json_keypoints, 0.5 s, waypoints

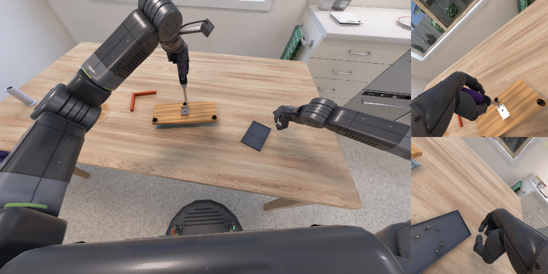R 471 -353 56, 0 1 -100, 99 -12 0, 1, tips 17 36 106, 18 59 108, 7 44 74, -10 40 66, -21 39 60. L 592 46 247, -3 2 -100, -100 9 3, 22, tips 15 -27 124, 24 -61 125, 6 -65 124, -10 -43 56, -22 -41 51. Base. Head -3 53. Camera 108 -6 559, 53 -3 -85, -6 -100 0
{"right": {"points": [470.8, -353.2, 176.5, 460.6, -351.3, 56.5, 481.0, -353.8, 56.4], "thumb": [17.1, 35.6, 106.0], "index": [18.2, 58.7, 107.8], "middle": [6.5, 43.7, 74.3], "ring": [-9.9, 40.2, 66.1], "little": [-21.1, 38.7, 59.6]}, "left": {"points": [596.1, 44.0, 367.3, 571.4, 47.8, 248.1, 612.8, 44.3, 246.7], "thumb": [15.0, -26.8, 123.8], "index": [23.7, -61.2, 124.9], "middle": [6.0, -65.4, 124.4], "ring": [-10.5, -43.3, 56.4], "little": [-22.0, -41.4, 51.0]}, "base": [0.0, 0.0, 0.000], "head": [-0.059, 0.922]}

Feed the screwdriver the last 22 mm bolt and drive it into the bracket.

{"right": {"points": [470.8, -353.7, 176.5, 460.8, -351.4, 56.5, 480.6, -353.9, 56.5], "thumb": [17.2, 35.4, 106.1], "index": [18.2, 58.6, 107.8], "middle": [6.5, 43.7, 74.4], "ring": [-9.9, 40.2, 65.8], "little": [-21.0, 38.6, 59.6]}, "left": {"points": [589.6, 43.1, 363.7, 572.4, 45.8, 244.2, 598.9, 43.4, 243.3], "thumb": [15.9, -50.6, 115.9], "index": [21.9, -51.6, 121.3], "middle": [5.7, -54.3, 119.6], "ring": [-10.2, -43.0, 55.9], "little": [-21.3, -40.6, 51.6]}}
